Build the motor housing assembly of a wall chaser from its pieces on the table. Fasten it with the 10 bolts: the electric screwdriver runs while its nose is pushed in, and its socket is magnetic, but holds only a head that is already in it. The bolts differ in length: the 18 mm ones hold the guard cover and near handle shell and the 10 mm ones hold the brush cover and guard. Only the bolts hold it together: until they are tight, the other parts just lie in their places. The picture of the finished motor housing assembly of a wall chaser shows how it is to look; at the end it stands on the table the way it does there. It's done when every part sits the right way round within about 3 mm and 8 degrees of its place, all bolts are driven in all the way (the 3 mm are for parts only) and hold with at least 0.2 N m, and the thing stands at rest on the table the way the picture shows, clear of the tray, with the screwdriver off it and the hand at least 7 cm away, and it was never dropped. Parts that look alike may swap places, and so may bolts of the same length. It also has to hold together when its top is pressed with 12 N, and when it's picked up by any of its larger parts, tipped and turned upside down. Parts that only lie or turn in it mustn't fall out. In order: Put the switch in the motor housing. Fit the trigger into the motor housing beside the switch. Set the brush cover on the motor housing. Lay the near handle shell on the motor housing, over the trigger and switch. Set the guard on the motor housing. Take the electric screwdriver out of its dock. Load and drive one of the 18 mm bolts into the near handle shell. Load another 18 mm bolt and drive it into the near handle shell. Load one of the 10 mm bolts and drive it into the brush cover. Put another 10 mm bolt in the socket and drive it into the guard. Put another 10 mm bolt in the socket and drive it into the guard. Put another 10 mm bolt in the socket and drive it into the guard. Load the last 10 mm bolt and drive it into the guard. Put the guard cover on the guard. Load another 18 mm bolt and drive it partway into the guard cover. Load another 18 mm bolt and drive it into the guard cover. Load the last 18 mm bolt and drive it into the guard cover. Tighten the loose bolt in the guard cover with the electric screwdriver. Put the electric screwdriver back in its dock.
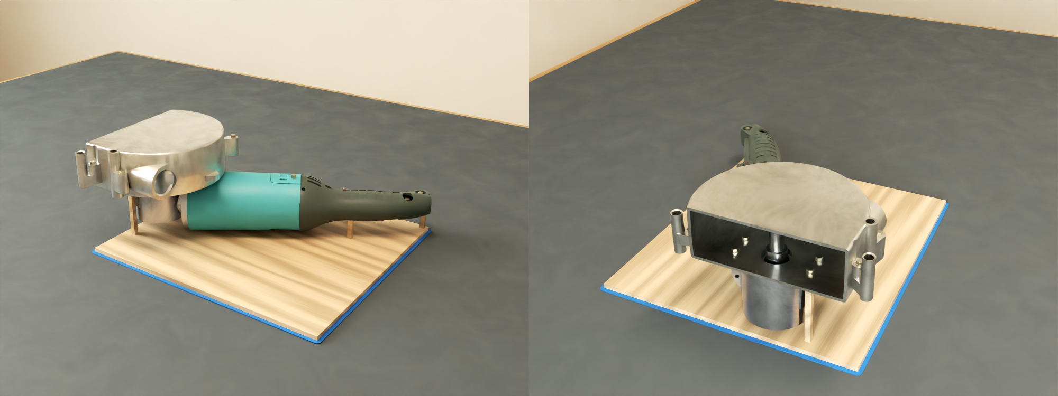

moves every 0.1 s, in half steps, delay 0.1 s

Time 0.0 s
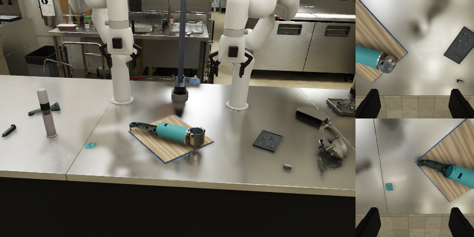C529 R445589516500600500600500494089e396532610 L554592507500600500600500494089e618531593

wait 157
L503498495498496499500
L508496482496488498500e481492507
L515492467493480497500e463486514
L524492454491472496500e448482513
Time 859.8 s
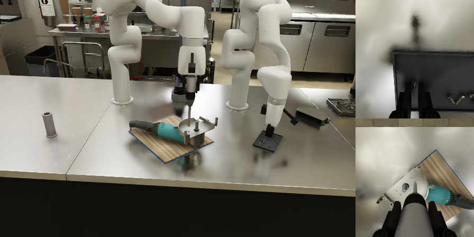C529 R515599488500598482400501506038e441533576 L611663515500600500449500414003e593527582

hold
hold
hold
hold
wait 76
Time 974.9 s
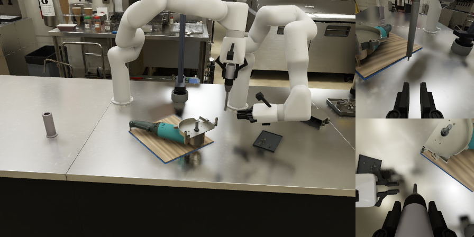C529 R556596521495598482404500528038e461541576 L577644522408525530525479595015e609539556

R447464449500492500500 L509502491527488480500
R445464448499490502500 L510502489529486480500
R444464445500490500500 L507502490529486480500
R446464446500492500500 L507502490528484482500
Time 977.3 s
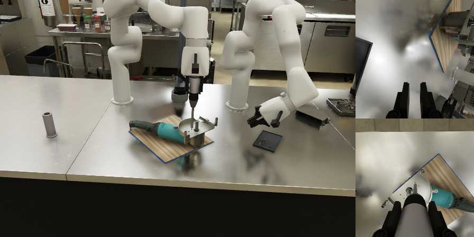C529 R518598484500598481400501506038e444535573 L587647509424565509435424496015e598530569

R500498500
hold
hold
hold
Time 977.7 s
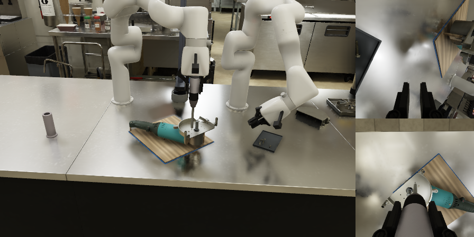C529 R518598484500598481400501506038e444535573 L587647509425566508433426491015e598530570

hold
hold
hold
hold
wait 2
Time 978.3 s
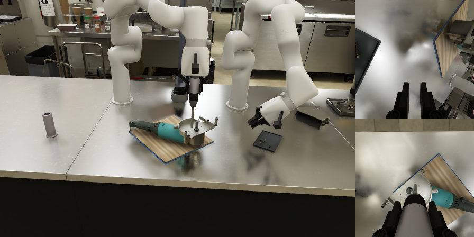C529 R518598484500598481400501506038e444535573 L587647509425566508433426491015e598530570

hold
L504500497506494496500
L505502494515482492500
L507502490518474489500
L509502491521472488500
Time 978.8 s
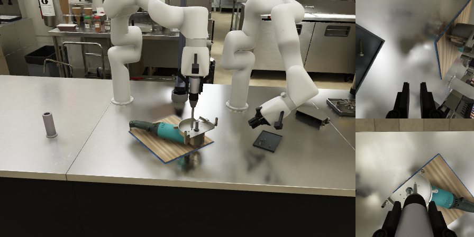C529 R518598484500598481400501506038e444535573 L588647508427568507432429481015e597530571

L510500489521472488500
L508502488521472488500
L508502488520470490500
L510502489518470489500
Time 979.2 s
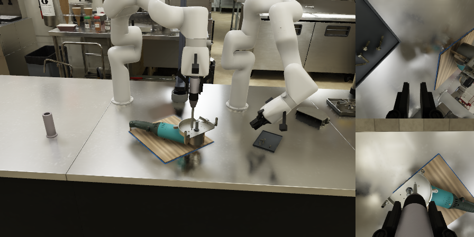C529 R518598484500598481400501506038e444535573 L590648505432574503433440456015e596529573

L509502491518468489500
L507502490518470489500
L507502490518470491500
L508502488518468491500
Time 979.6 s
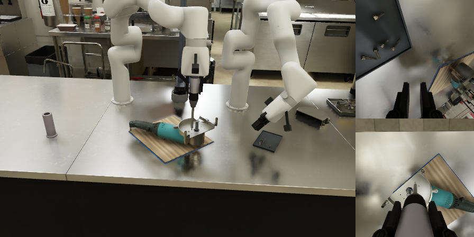C529 R518598484500598481400501506038e444535573 L592648503438579499441453435015e595528575

L509502491518468491500
L510502489517468492500
L508502488515468492500
L507502490515466492500
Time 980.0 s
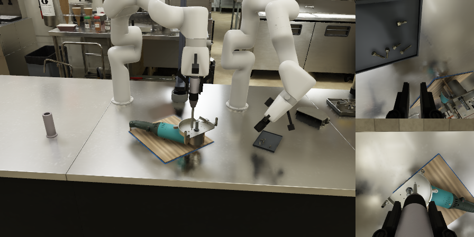C529 R518598484500598481400501506038e444535573 L594648501444582495456465417015e595528577

L507500490515468492500
L510502489514466493500
L510502489512466493500
L509502491512466493500
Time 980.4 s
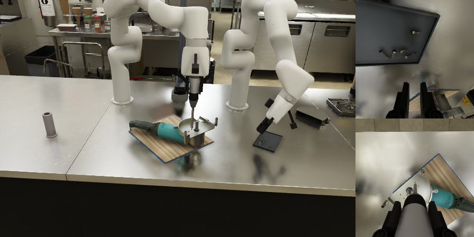C529 R518598484500598481400501506038e444535573 L595649499450586491477477406015e594528578

L507502490512466493500
L508502488511466494500
L510502489511466494500
L510500489511464494500
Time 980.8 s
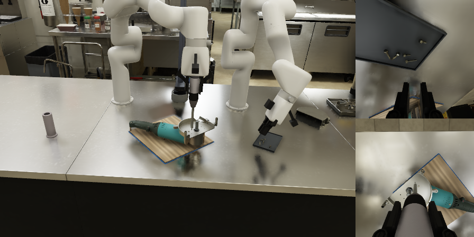C529 R518598484500598481400501506038e444535573 L597649496457589487500486401015e593527579

L507502490511464494500
L508502488509464495500
L508502488509464495500
L509502491508464497500
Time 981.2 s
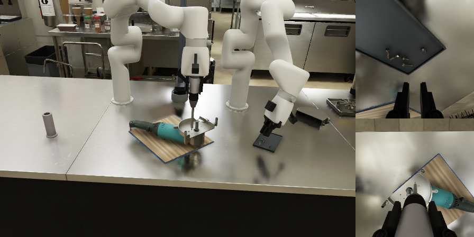C529 R518598484500598481400501506038e444535573 L599650494464592484526493404015e593527579

L507502490508464497500
L509502491506464496500
L508500488506464496500
L509502491506464496500
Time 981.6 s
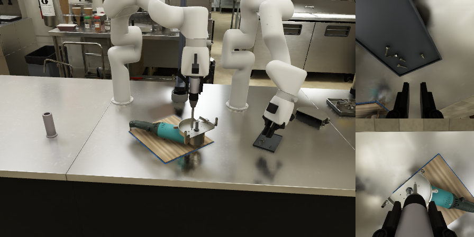C529 R518598484500598481400501506038e444535573 L601650492471593480550497414015e592527580

L507502490505464498500
L509504491505464498500
L509508491504468497500
L506514492503474499500
